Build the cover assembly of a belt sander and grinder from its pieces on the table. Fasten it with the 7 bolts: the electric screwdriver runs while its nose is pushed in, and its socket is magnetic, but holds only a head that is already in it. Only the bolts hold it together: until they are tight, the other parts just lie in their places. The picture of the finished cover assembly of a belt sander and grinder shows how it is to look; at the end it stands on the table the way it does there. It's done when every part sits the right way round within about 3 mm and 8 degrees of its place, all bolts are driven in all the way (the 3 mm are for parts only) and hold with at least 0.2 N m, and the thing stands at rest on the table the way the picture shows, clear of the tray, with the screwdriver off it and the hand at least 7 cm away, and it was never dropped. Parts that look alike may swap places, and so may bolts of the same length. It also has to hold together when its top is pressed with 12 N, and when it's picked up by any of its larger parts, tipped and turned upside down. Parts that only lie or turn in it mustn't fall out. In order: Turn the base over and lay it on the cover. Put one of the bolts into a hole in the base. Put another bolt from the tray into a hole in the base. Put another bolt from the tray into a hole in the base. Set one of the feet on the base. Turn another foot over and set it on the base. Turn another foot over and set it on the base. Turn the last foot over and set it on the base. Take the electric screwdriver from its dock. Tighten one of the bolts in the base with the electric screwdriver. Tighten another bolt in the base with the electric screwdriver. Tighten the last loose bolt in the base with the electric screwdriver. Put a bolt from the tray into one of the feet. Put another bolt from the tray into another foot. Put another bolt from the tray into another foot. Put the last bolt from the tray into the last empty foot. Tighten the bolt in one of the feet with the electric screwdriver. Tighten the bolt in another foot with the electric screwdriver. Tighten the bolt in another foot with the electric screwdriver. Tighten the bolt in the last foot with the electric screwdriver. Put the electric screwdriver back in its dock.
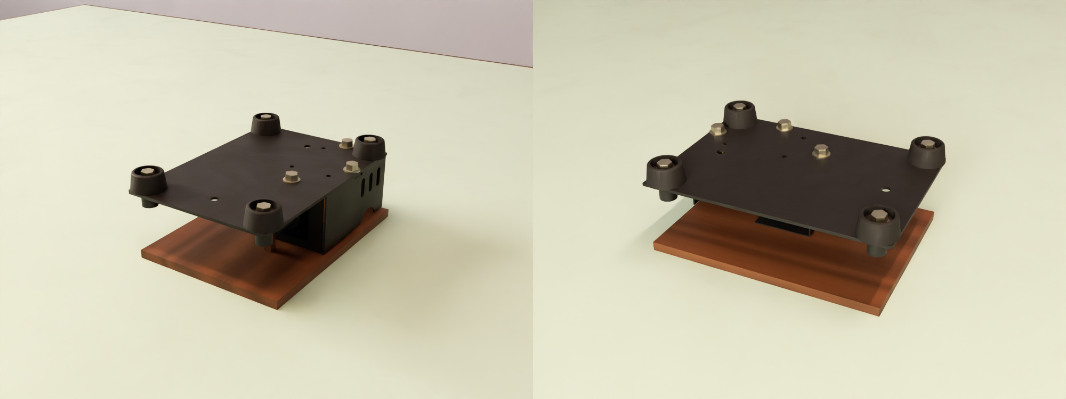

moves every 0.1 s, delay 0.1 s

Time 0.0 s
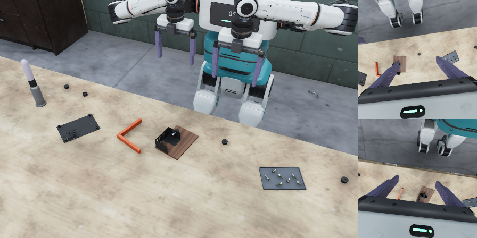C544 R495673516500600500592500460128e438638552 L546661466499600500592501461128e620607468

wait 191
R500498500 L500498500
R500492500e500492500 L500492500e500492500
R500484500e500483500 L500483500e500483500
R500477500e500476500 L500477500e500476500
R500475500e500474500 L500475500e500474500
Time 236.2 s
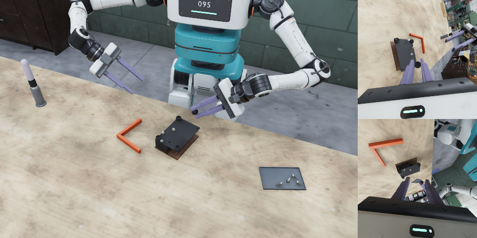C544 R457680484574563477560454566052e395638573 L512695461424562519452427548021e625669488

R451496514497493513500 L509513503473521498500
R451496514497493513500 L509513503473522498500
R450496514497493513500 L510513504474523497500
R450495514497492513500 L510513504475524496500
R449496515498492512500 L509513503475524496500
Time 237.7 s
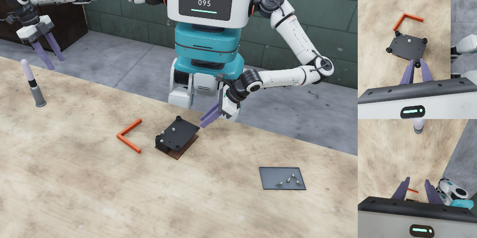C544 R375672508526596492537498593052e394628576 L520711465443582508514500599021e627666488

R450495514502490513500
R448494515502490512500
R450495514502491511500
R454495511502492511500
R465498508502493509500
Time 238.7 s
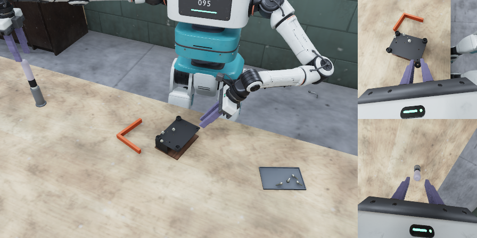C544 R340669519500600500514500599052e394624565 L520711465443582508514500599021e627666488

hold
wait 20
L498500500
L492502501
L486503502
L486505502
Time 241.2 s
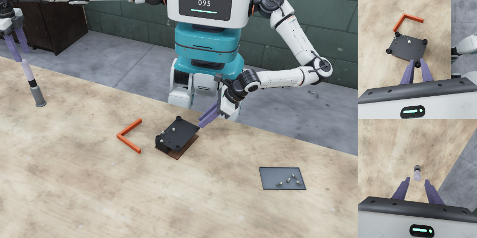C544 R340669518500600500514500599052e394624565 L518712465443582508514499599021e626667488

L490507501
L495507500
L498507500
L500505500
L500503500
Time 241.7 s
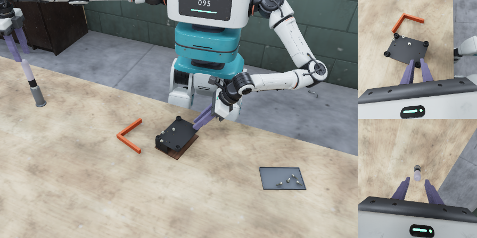C544 R340669518500600500514500599052e394624565 L514715465443582508514499599021e622669487

L500502500
L500502500
L501502500
L501502500500500500515
L500501500500500500508
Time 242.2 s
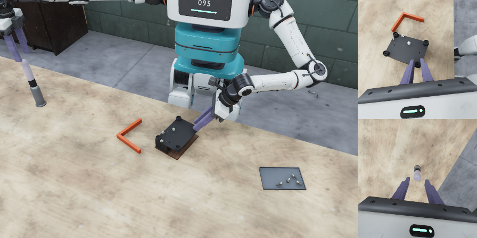C544 R340669518500600500514500599052e394624565 L514716465443582508514500599021e622670487

hold
hold
hold
hold
hold
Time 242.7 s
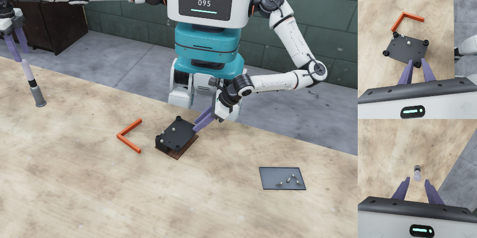C544 R340669518500600500514500599052e394624565 L514716465443582508514500599029e622670487

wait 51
R500501500 L500499500
R498507500 L500493500
R496515500 L499487500500500501471
R497526501 L497483496501501503500
R499535501 L494483491501502506500
R500539500 L490485486502503512500
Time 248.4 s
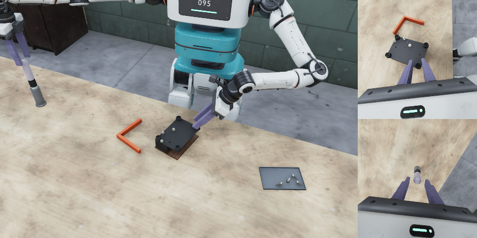C544 R339676519500600500514500599052e394626566 L513712465441580509514499599029e622669487

R501540499 L486488482504503517500e498511505
R500538499e500510506 L485492479504503519500
R500535500 L484496479503503520500
R499526499 L484501481503502518500
R500518499500500500460 L486508484502502515500
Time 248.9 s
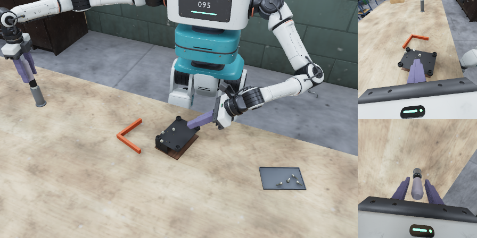C544 R339697518500600500514500599052e394633569 L506706455421559517520499598000e619674488

R500509499500500500460 L488511490501501509500
R500503500500500500460 L491511497
R500500501500500500460 L495506500
R499500500499500500471
hold
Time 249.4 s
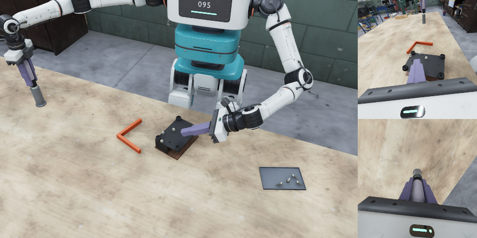C544 R339702518500600500514500599029e394634569 L501710450414547520522500597000e613680490

hold
hold
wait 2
R500500499500500501500
hold
hold
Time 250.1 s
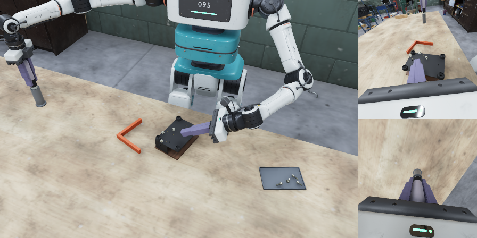C544 R339702518500600500514500599029e394634569 L501710450414547520522500598000e613680490

hold
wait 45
R499499500 L499500500
R499494500 L493501501
R499487500 L485502503
R500478501 L478502506
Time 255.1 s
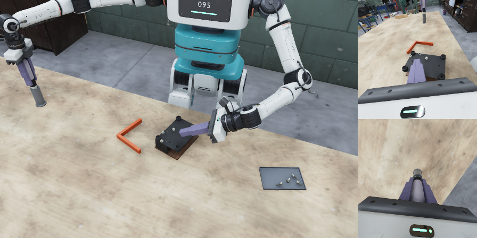C544 R339700518500600500514500599029e394634569 L499711451414547520522500598000e612680490

R500470501 L475502506
R500465501 L481505504
R500463500 L491510502
R500463501 L498511501
R500466501 L500510501
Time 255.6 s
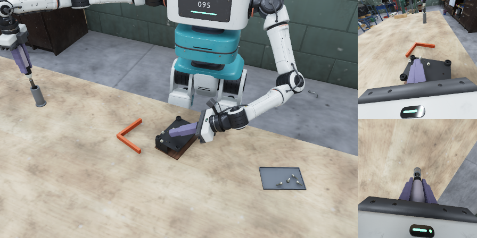C544 R339683518500600500514501599029e394629569 L490714453414547520522500598000e605682488

R500474501 L500508501
R501482500 L500506500
R500491499 L500506500
R500497499 L501508500
hold
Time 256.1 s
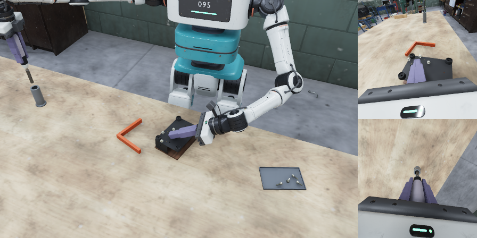C544 R339673519500600500514500599029e394625566 L489716453413546520522500598000e604683489

hold
hold
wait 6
R506499496500498500500
R514500492500496500500
R525500487500493500500
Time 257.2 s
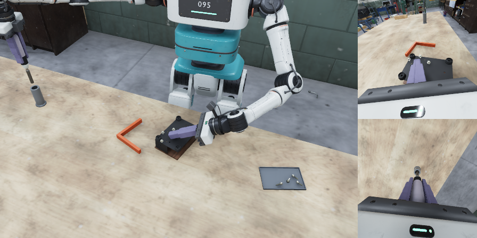C544 R339673519500600500514500599029e394625566 L489716453413545520522500598000e604683490

R535500484500490499500
R543500481500488499500
R547501478500488499500
R548502477500487499500
R546502477500487499500
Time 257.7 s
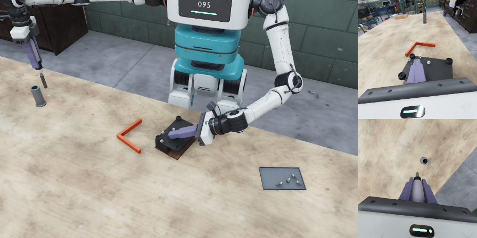C544 R359674509499600500495500600029e394628572 L489716453413545519522500598000e604683490

R546503477500487499500
R548503476500487499500
R548503476500487499500
R547503477500487499500
R547503477500487500500e503501480
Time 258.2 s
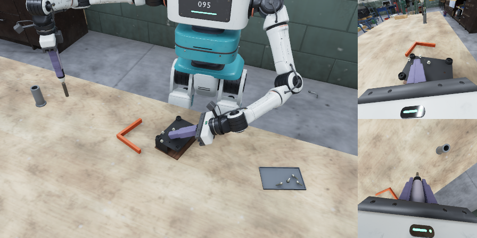C544 R384676497500600500471500596029e394630568 L489716453413545520522500598000e604683490

R547501476500487500500
R547501476500487499500
R547503478500487499500
R546502479500487500500
R546502479500487500500e508495472
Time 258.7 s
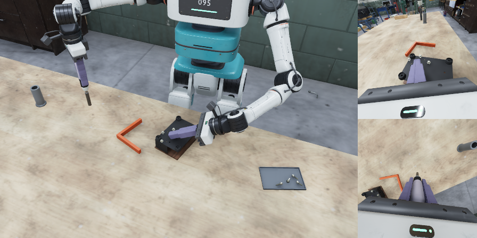C544 R410677485500600500448500586029e397632555 L489716453413545520522500598000e603682490

R546502478500487499500
R547501477500487499500e513494469
R547501478500487499500e515490468
R547501478499487500500
R546501478500487500500
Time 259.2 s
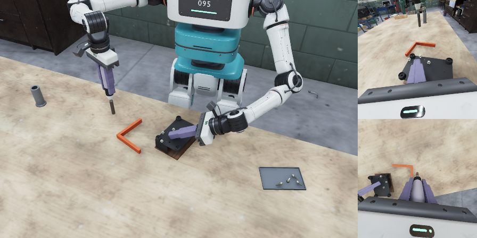C544 R433679474500600501430500572029e403629538 L489716453413545520522500598000e604683490

R546501478500487500500
R547502478499487500500
R547503477499487499500
R547503477500487499500
R546502477500487500500
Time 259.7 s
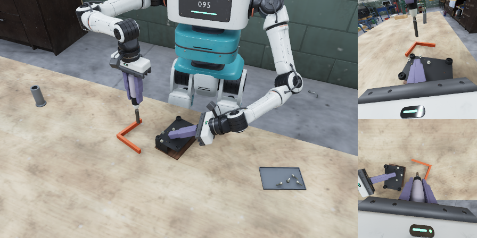C544 R461680461500600500414500550029e417629520 L489716453413545519522500598000e604683490

R543502479499488500500
R538503481499490500500
R525508488499493500500
R511512495
R502510499
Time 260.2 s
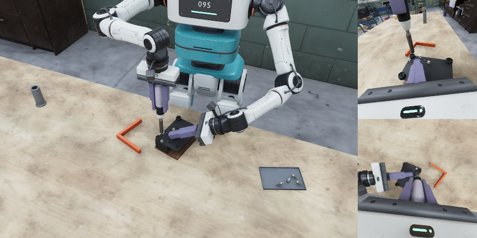C544 R482682452499600501406499533029e434628507 L489716453413545519522500598000e604683490

R499503500500500499500
hold
hold
R500500499
hold
hold
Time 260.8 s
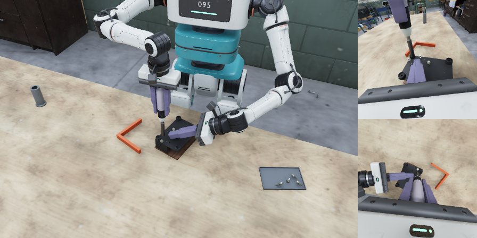C544 R483685451500600500405500532029e434630507 L489716453413545519522500598000e604683490

hold
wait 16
R498501494
R496502489
R496502489
R498502492
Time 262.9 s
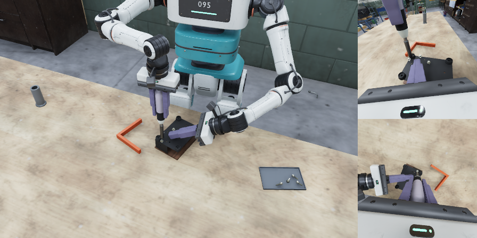C544 R482686448500600500405500532029e435630507 L489716453413545520522500598000e604683490

R499502495
R499502498
R500502499
R500502499
R500502499
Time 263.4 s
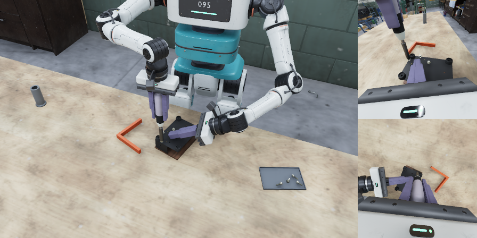C544 R482687447500600500405500531029e437630506 L489716453413545519522500598000e604683490

R499502500
R500503500
R500504500
R500505500
R500505500
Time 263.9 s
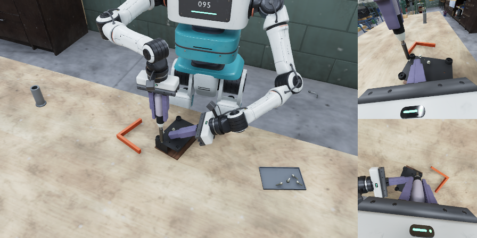C544 R482688447500600500405500532029e437630506 L489716453413545519522500598000e604683490

R500505500
R500506500
R501506500
hold
R499506499
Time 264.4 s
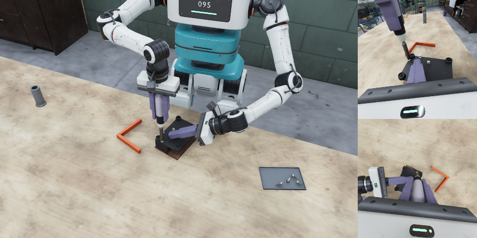C544 R482688447500600499405500532029e437631506 L489716453413545519522500598000e604683490

hold
hold
hold
hold
hold
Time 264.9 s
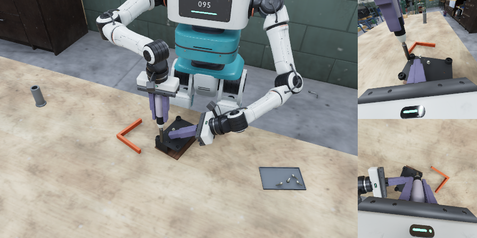C544 R482689447500600500405500531029e437631506 L489716453413545519522500598000e604683490

hold
hold
R500504500
hold
R500505500
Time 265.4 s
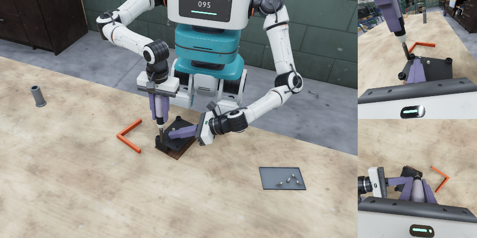C544 R482689447500600500405500532029e437631506 L489716453413545519522500598000e604683490

hold
R500505500
hold
R499505499
hold
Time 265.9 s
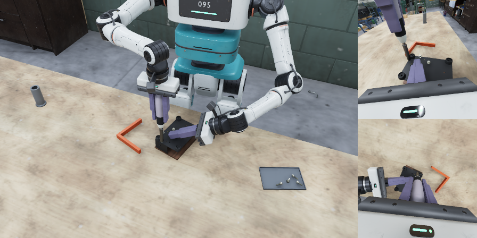C544 R482689447500600500405500532029e436631506 L489716453413545519522500598000e604683490

hold
hold
hold
hold
hold
